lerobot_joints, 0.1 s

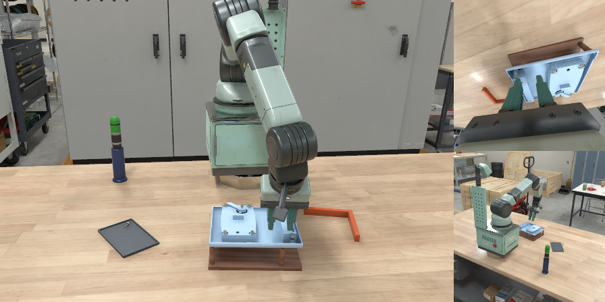R joints 11 61 21 79 -16 66 -159, 496 -9 118, -37 5 -93, -15 -99 1, 30. Camera 1257 -218 573, -93 11 -35, 11 99 1
{"j1.pos": 11.4, "j2.pos": 60.6, "j3.pos": 20.9, "j4.pos": 78.7, "j5.pos": -15.7, "j6.pos": 65.8, "j7.pos": -158.9, "grip.pos": 32}

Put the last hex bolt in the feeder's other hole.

{"j1.pos": 17.0, "j2.pos": 55.8, "j3.pos": 20.5, "j4.pos": 87.6, "j5.pos": -16.2, "j6.pos": 59.5, "j7.pos": -160.0, "grip.pos": 32}
